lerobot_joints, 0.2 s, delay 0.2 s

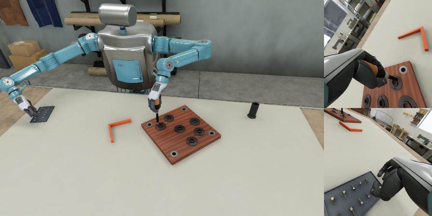R joints 83 52 -59 39 114 -81 -57, 605 -436 799, -17 26 -95, 74 67 5, 8, tips 18 31 107, 18 64 108, 7 44 74. L joints 123 65 -103 110 77 -59 28, 582 292 908, 2 8 -100, -94 35 1, 22, tips 14 -22 124, 24 -60 126, 6 -58 126. Torso joints 163. Base. Camera 1351 481 1550, -76 -16 -63, -18 98 -3
{"right_j1.pos": 83.3, "right_j2.pos": 51.9, "right_j3.pos": -59.0, "right_j4.pos": 39.0, "right_j5.pos": 114.1, "right_j6.pos": -81.1, "right_j7.pos": -57.2, "right_grip.pos": 8, "right_thumb_x.pos": 17.9, "right_thumb_y.pos": 30.9, "right_thumb_z.pos": 106.7, "right_index_x.pos": 18.1, "right_index_y.pos": 63.7, "right_index_z.pos": 108.0, "right_middle_x.pos": 6.6, "right_middle_y.pos": 43.8, "right_middle_z.pos": 74.3, "left_j1.pos": 123.0, "left_j2.pos": 64.6, "left_j3.pos": -102.9, "left_j4.pos": 109.6, "left_j5.pos": 77.1, "left_j6.pos": -59.1, "left_j7.pos": 28.2, "left_grip.pos": 23, "left_thumb_x.pos": 14.4, "left_thumb_y.pos": -22.3, "left_thumb_z.pos": 124.3, "left_index_x.pos": 24.0, "left_index_y.pos": -60.0, "left_index_z.pos": 125.8, "left_middle_x.pos": 6.0, "left_middle_y.pos": -58.0, "left_middle_z.pos": 125.6, "t1.pos": 163.4, "forward.pos": 0.0, "left.pos": 0.0, "turn_left.pos": 0.0}

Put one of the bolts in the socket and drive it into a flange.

{"right_j1.pos": 83.3, "right_j2.pos": 52.0, "right_j3.pos": -59.0, "right_j4.pos": 39.1, "right_j5.pos": 114.1, "right_j6.pos": -81.0, "right_j7.pos": -57.2, "right_grip.pos": 8, "right_thumb_x.pos": 17.9, "right_thumb_y.pos": 30.7, "right_thumb_z.pos": 107.0, "right_index_x.pos": 18.1, "right_index_y.pos": 63.7, "right_index_z.pos": 108.0, "right_middle_x.pos": 6.6, "right_middle_y.pos": 43.8, "right_middle_z.pos": 74.4, "left_j1.pos": 122.7, "left_j2.pos": 64.5, "left_j3.pos": -102.9, "left_j4.pos": 109.9, "left_j5.pos": 76.6, "left_j6.pos": -58.9, "left_j7.pos": 28.8, "left_grip.pos": 8, "left_thumb_x.pos": 16.4, "left_thumb_y.pos": -34.3, "left_thumb_z.pos": 122.3, "left_index_x.pos": 23.0, "left_index_y.pos": -52.7, "left_index_z.pos": 123.4, "left_middle_x.pos": 6.5, "left_middle_y.pos": -54.2, "left_middle_z.pos": 123.8, "t1.pos": 163.4, "forward.pos": 0.0, "left.pos": 0.0, "turn_left.pos": 0.0}
